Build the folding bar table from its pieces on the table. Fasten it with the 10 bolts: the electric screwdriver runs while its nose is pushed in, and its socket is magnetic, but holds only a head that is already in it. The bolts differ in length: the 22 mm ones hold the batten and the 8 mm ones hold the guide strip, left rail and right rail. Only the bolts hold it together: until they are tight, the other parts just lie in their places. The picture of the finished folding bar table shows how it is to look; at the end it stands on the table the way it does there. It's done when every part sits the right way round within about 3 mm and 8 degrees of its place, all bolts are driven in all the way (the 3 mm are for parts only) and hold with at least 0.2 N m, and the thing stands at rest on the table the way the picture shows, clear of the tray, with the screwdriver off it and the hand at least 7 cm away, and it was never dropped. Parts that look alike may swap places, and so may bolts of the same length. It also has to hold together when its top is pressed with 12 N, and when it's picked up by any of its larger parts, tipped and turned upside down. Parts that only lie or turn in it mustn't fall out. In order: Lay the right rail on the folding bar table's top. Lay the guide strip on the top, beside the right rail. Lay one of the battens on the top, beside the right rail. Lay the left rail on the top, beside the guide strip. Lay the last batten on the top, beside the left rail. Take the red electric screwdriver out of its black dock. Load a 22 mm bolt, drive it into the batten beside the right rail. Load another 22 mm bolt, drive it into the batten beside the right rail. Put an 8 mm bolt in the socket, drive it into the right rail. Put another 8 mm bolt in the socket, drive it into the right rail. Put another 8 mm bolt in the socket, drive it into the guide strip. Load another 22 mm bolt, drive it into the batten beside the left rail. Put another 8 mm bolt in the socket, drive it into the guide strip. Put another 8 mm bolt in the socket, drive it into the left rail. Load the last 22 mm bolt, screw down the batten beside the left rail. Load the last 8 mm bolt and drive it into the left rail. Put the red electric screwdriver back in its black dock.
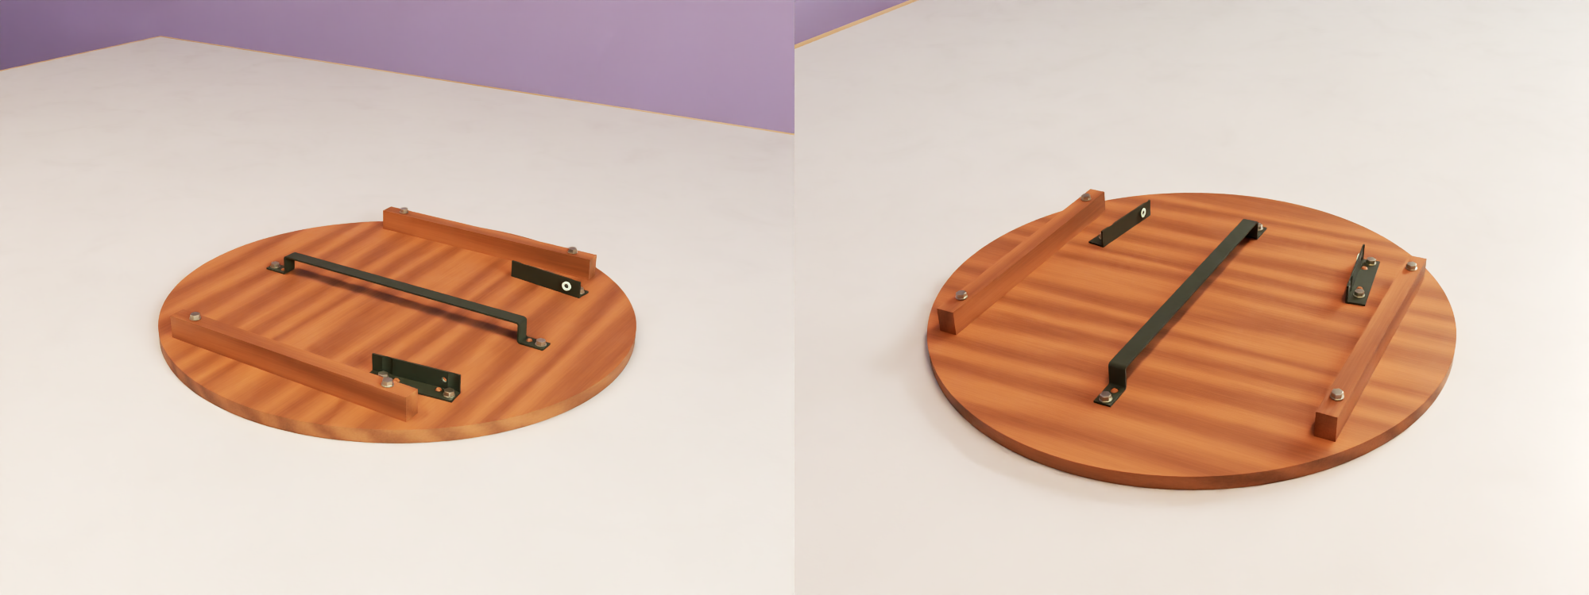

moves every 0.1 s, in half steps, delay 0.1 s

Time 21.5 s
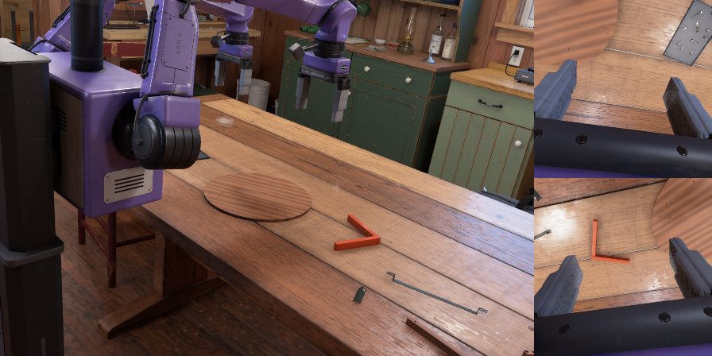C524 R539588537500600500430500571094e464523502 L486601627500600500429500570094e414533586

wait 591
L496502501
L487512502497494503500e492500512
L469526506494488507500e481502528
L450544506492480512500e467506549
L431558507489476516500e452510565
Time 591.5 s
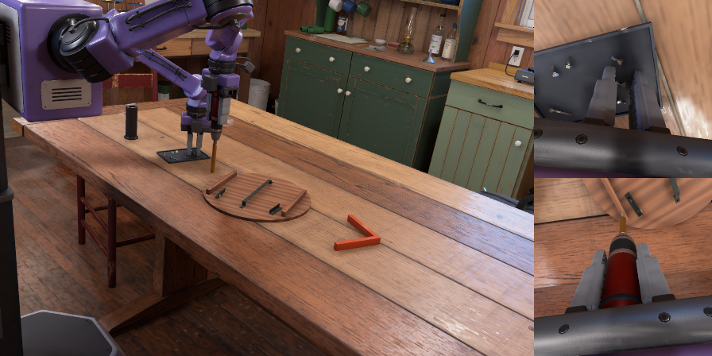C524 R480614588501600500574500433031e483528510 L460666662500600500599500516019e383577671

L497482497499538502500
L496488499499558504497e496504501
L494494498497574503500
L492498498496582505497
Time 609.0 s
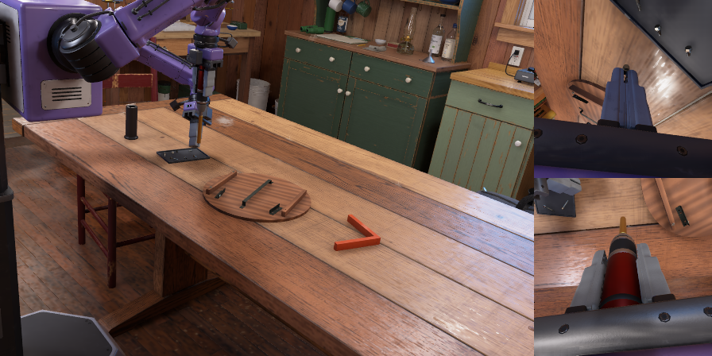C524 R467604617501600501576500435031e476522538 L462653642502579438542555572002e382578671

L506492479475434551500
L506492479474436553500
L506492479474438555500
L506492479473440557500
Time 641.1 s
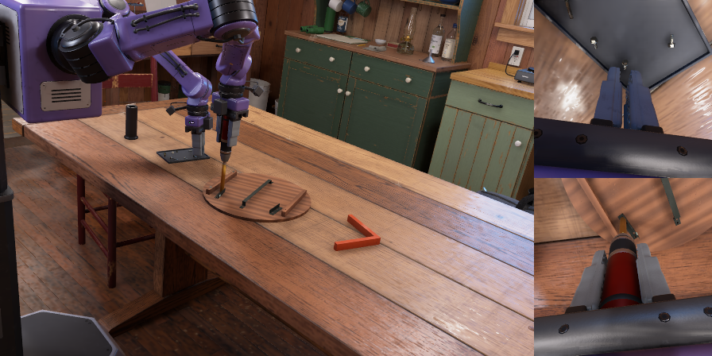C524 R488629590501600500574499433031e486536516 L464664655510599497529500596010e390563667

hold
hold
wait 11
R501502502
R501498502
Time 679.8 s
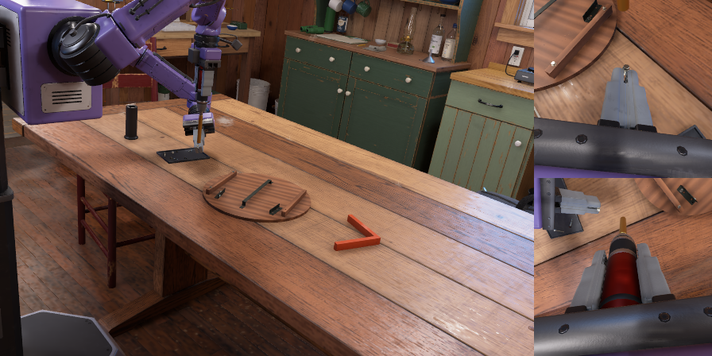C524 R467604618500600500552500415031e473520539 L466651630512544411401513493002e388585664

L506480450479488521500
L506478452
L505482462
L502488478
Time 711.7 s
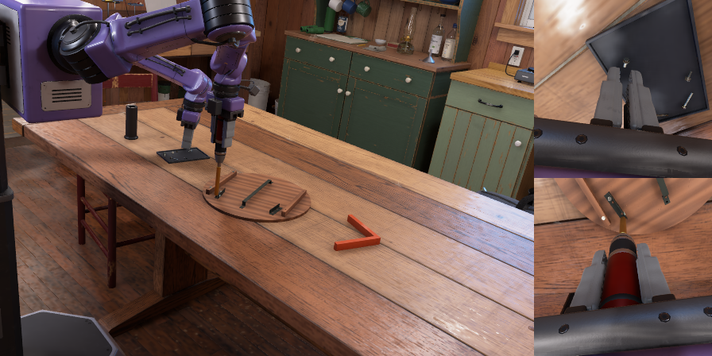C524 R485626580500600500574500432031e485535504 L452663667490599500497500400010e378584672

R500498500
hold
R500504500
R500504500
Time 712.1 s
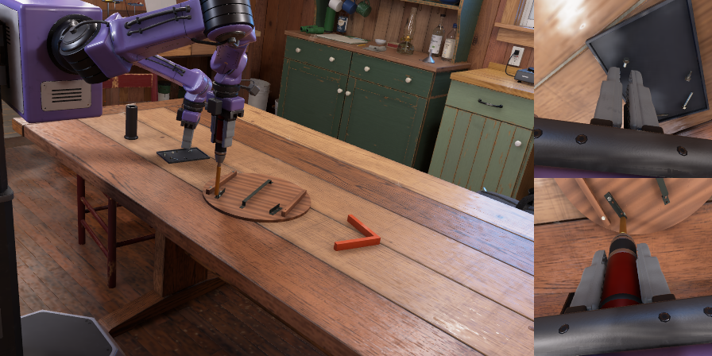C524 R485626580500600500574500433031e485535504 L452663667490599500497500400010e378583672

hold
hold
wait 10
R500500500
hold
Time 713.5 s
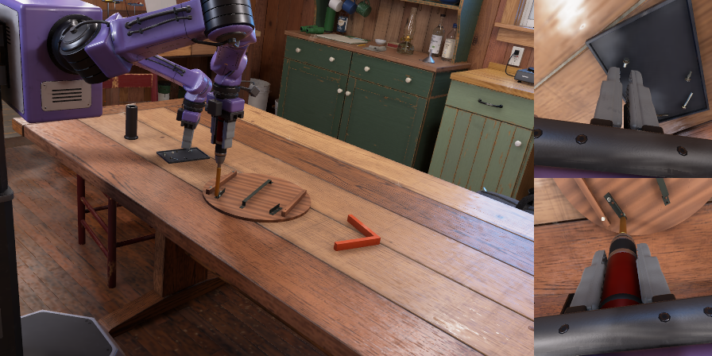C524 R485627580500600500574500433031e485535504 L452663667490599500497500400010e378583672

R500502500
R498502499
R498504499
hold
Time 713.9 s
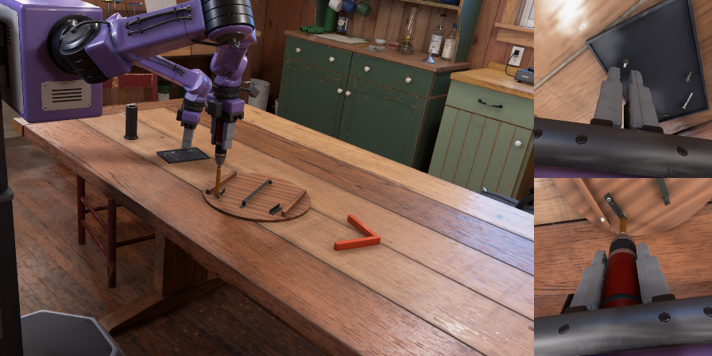C524 R485628580501600500574500432031e485536504 L452663667490599500497500400010e378583672

R500504500
hold
R500504500
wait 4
R498502499
hold
hold
R500504500
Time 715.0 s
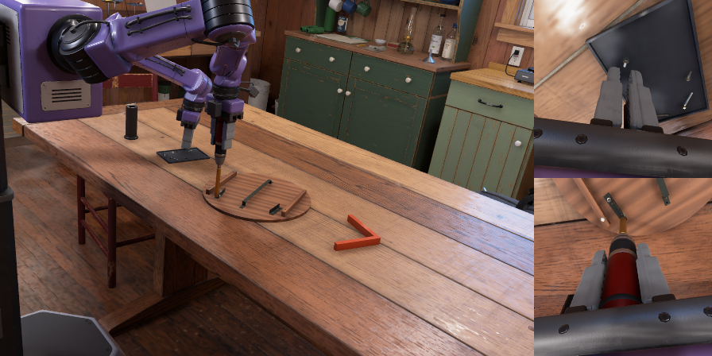C524 R485628580501600500574500432031e485535504 L452663667490599500497500400010e378584672

hold
hold
R500506500
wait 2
R498504499
hold
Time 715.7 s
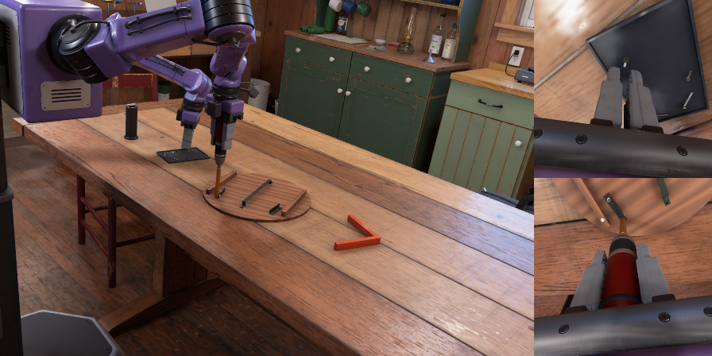C524 R485628580501600500574500432031e485536505 L452663667490599500497500400010e378583672

R498506499
hold
hold
hold
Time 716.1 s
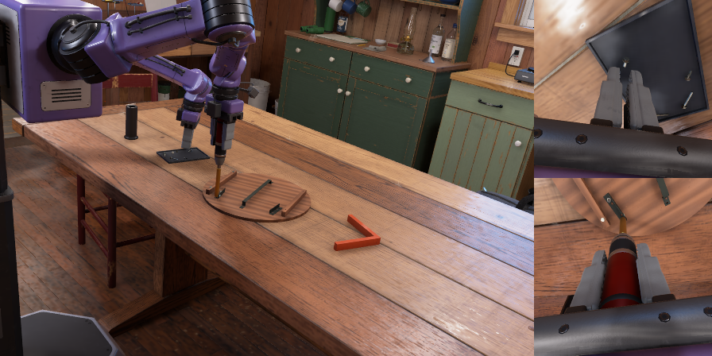C524 R485628580501600500574499432031e485535505 L452663667490599500497500400010e378583672

R500506500
hold
R500506500
hold
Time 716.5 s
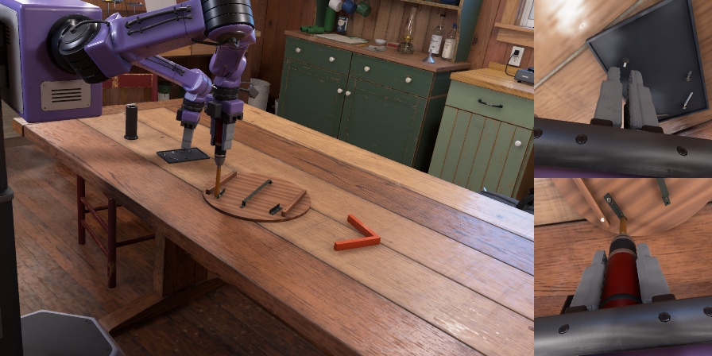C524 R485628580501600500574499432031e485536505 L452663667490599500497500400010e378583672

hold
R500506500
hold
hold
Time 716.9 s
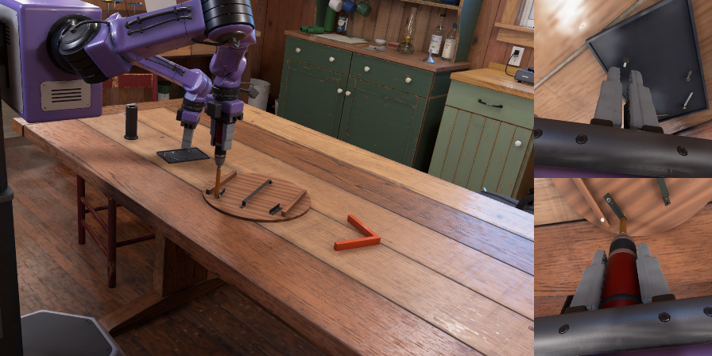C524 R485628580501600500574499433031e485536505 L452663667490599500497500400010e378583672

R500506500
hold
hold
R498506499
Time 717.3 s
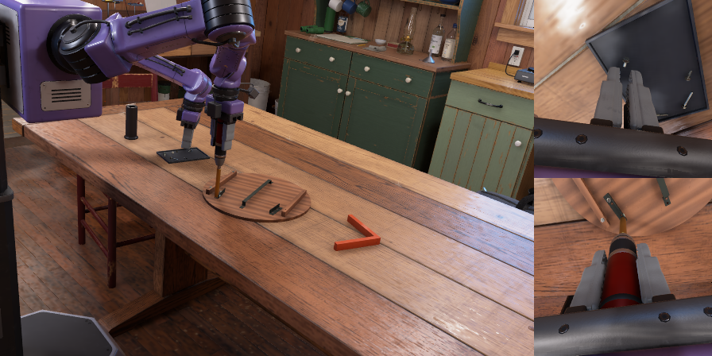C524 R485629580501600500574499433031e485536505 L452663667490599500497500400010e378583672

hold
hold
hold
hold
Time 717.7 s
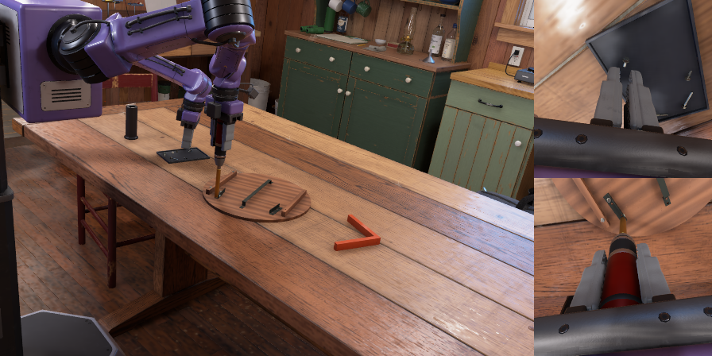C524 R485629580501600500574499433031e485536505 L452663667490599500497500400010e378583672

R500506500
hold
R500506500
R500506500
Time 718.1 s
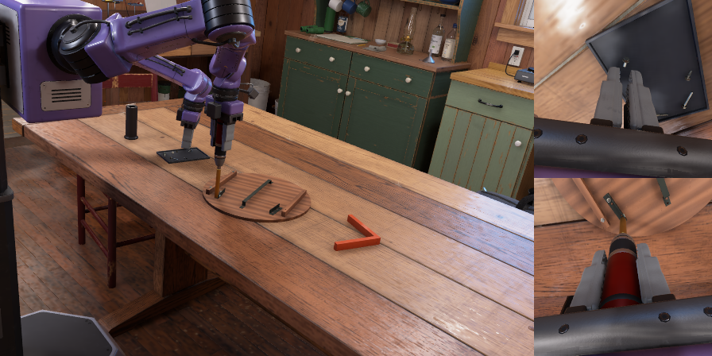C524 R485629580501600500574499433031e485536505 L452663667490599500497500400010e378583672

hold
R500506500
hold
R500506500
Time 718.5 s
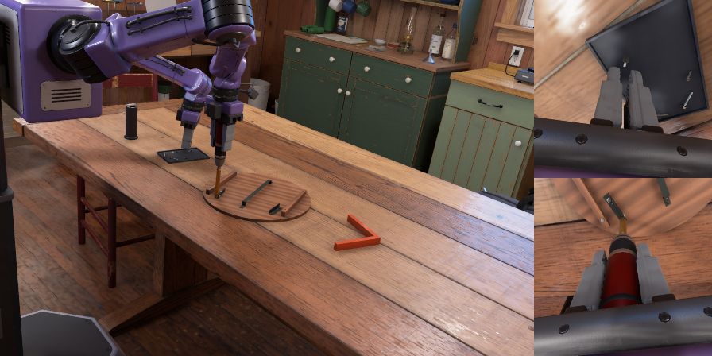C524 R485629580501600500574499433031e485536505 L452663667490599500497500400010e378583672

hold
R500506500
hold
hold
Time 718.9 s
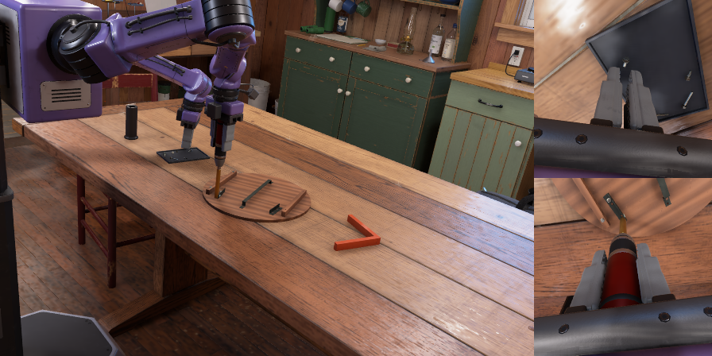C524 R485629580501600500574499433031e485536505 L452663667490599500497500400010e378583672

hold
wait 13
R500500500
R499496502498500499500
R492498512491500495500
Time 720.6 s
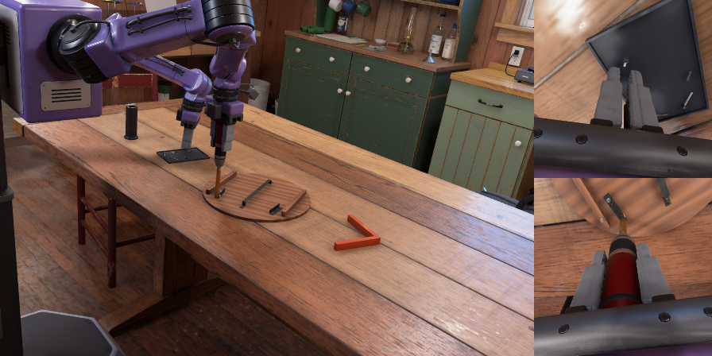C524 R485629580501600500574500433031e485536505 L452663667490599500497500400010e378583672

R484500525481500488500
R475504536470500481500
R469506543465500477500
R467510542464498475500e469476649
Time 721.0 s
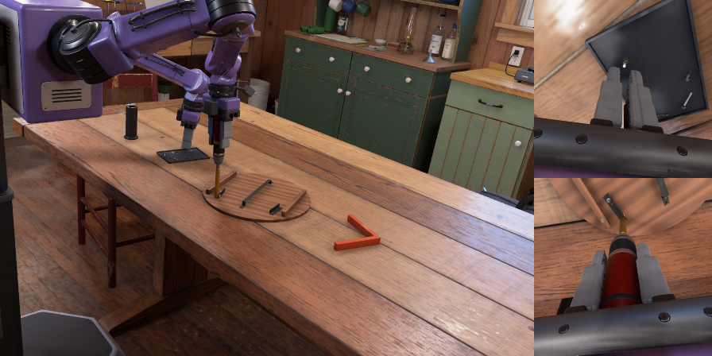C524 R482629584508599488573486433031e483529523 L452663667490599500497500400010e378583672

R468510539467498476500
R473508530476498483500
R481502522484500489500
R487494515492500493500
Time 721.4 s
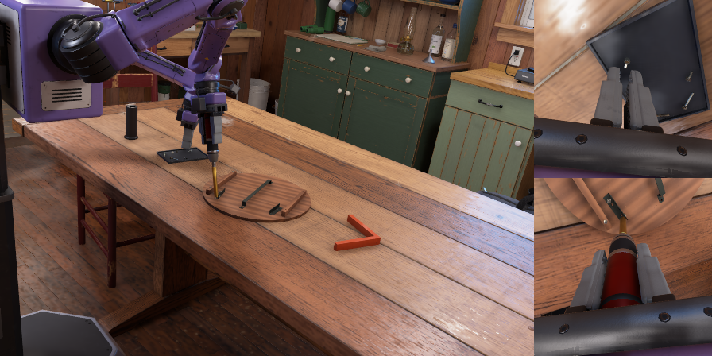C524 R478631591521593470570465438031e478528542 L452663667490599500497500400010e378583672

R493484510
R496476505502500501500
R499470498507500504500
R508470488512500510500
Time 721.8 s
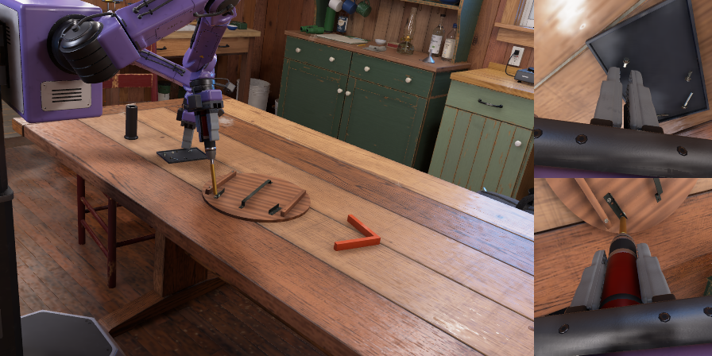C524 R476628592522592469570463439031e477526542 L452663667490599500497500400010e378583672

R516472475517500513500
R525472464524500517500
R528468454529500521500
R528466454531500522500
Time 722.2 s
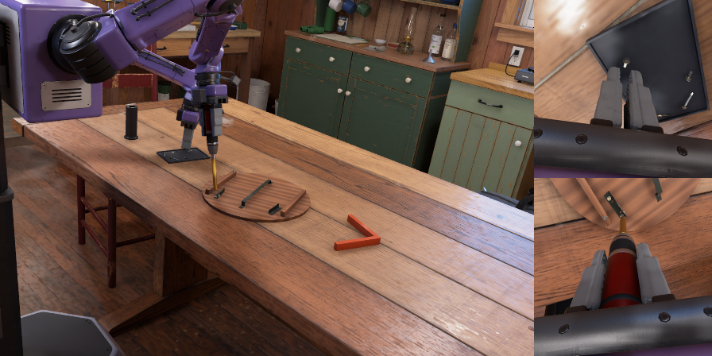C524 R479623588514597480573476435031e481526525 L452663667490599500497500400010e378583672

R525468457529500521500
R521474464524500517500
R514480475517498513500
R508488486510498507500
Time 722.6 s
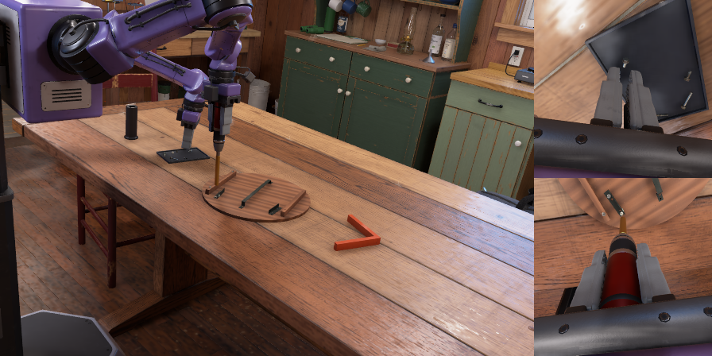C524 R484618581502600497574496433031e483531504 L452663667490599500497500400010e378584672

hold
hold
hold
hold
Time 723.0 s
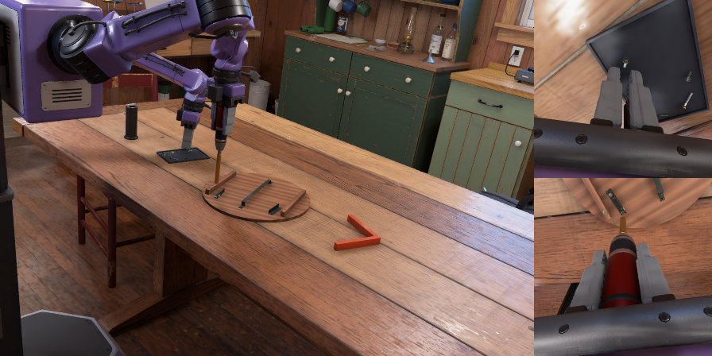C524 R484618580500600500575500434031e483532501 L452663667490599500497500400010e378583672

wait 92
L504500499501500496500
L515502498501500490500
L521506498500500485504
L523510498499500483500
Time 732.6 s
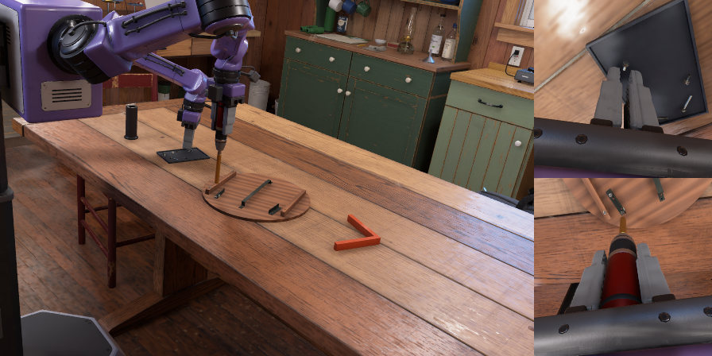C524 R484618580500600500575500434031e483532501 L454664667494600501497500400014e377584673

L518514501500498485497
L510516501
L504514499
hold
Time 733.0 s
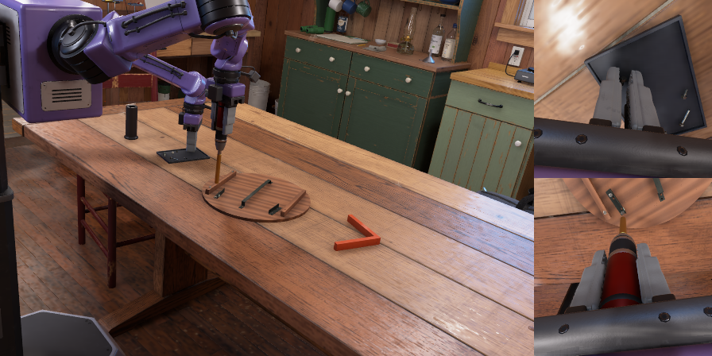C524 R484618580500600500575500434031e483532501 L456666667500600501497501400011e377585672

hold
hold
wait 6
L500500500500500500497
hold
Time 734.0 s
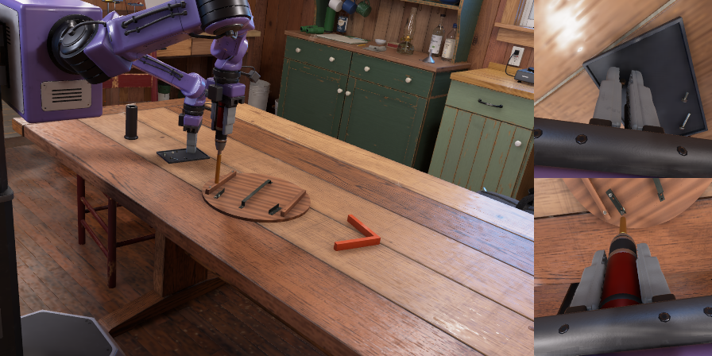C524 R484618580500600500575500434031e483532501 L456667667500600501497501400011e377585672

hold
L498500499
Le496508499
Re503506497
hold
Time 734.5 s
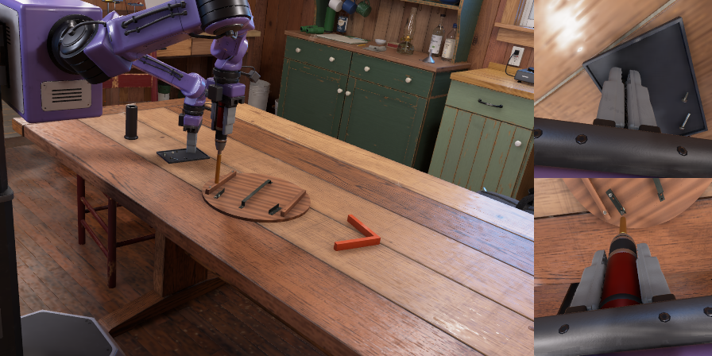C524 R484618580500600500575500434031e483532501 L456667667500600501497501400007e376586672

hold
hold
hold
hold
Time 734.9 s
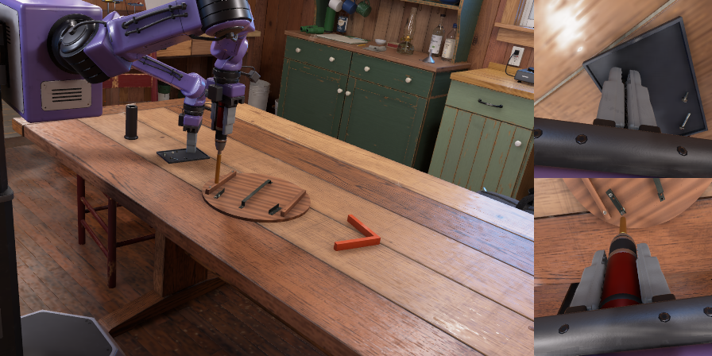C524 R484618580500600500575500434031e483533501 L456667667500600501497501400007e376586672

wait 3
L500492500500496500500
L500484500500492500500
L500482500500480500500
L498488499500466500500
L498494499500456500500
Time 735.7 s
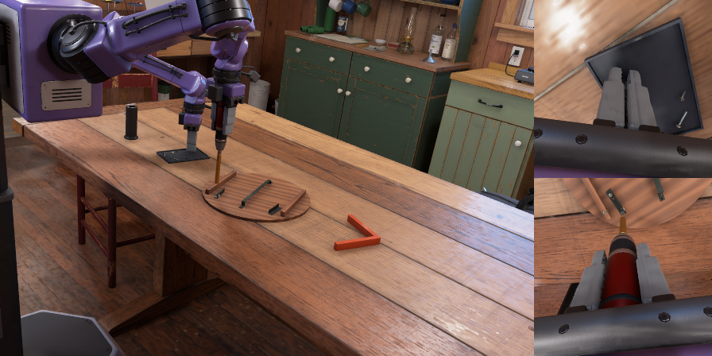C524 R484618580500600500575500434031e483533501 L456665667500600501505501400007e376585673

L500498500500452500500
L500502500500454500500e501502498
L500506500500462500500
L500510500498474499500
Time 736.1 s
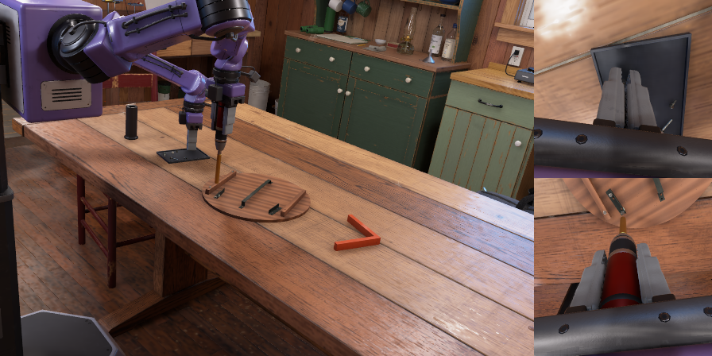C524 R484617580500600500575500434031e483532501 L456665667500600501531501405007e377584673

L500514500
L500514500500494500500
L500508500500498500504
hold
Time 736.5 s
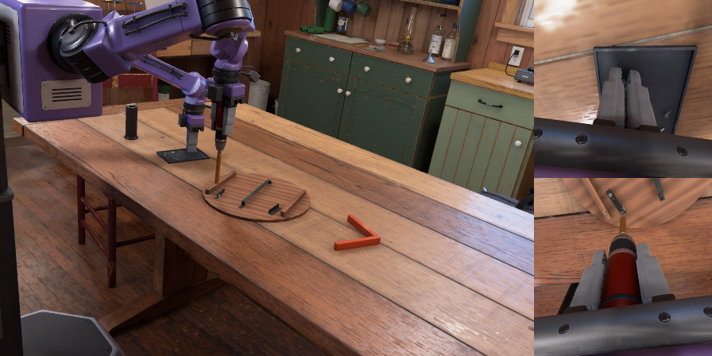C524 R484618580500600500575500434031e483532501 L457667667500600500540500408008e377585672

hold
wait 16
L498492499
L496482499499500502500
L489480495498500508500
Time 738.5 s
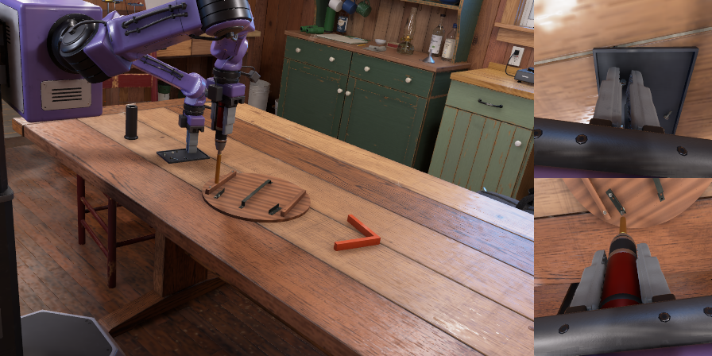C524 R484618580500600500575500434031e483532501 L456666667500600500540500408011e377585672

L484486491494500513503
L481494488494500515500
L482496491494500513500
L487498494497500510497
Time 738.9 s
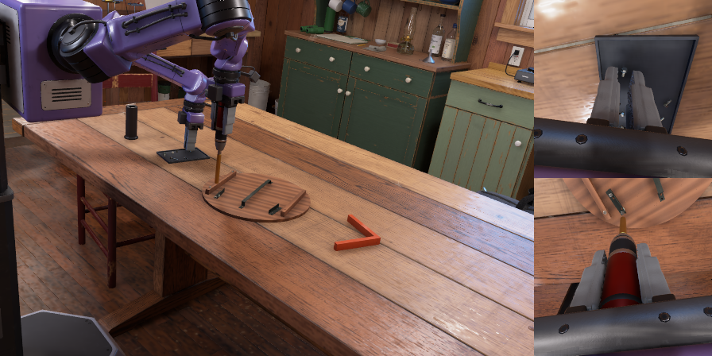C524 R484618580500600500575500434031e483532501 L454664665493600497540500408014e378583672

hold
hold
hold
hold
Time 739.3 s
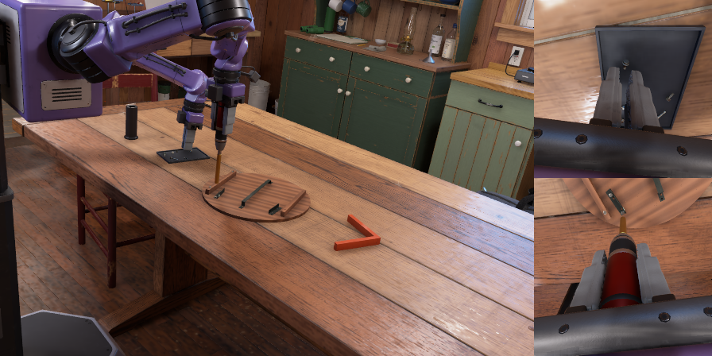C524 R484618580500600500575500434031e483532501 L453664665490599497540501408011e378583672

hold
L500500500498500499503
hold
L500500500500500500497
hold
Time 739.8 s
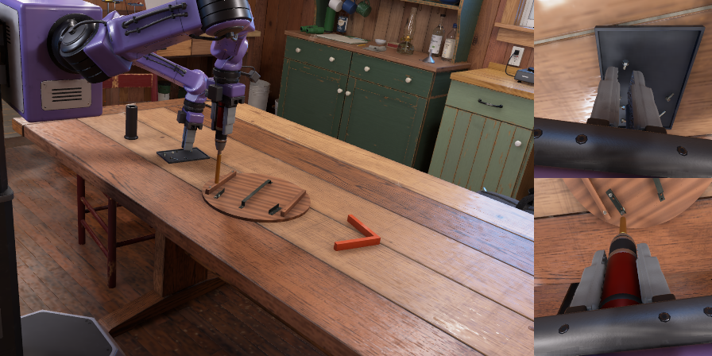C524 R484618580500600500575500434031e483532501 L453664665490599496540500408014e378583672

hold
L498498499
hold
hold
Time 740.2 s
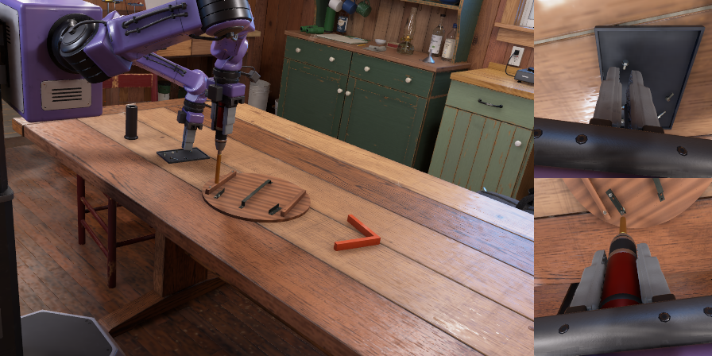C524 R484618580500600500575500434031e483532501 L453664665490599496540501408011e378583672

L500500500500500500503
hold
L500500500500500500497
hold
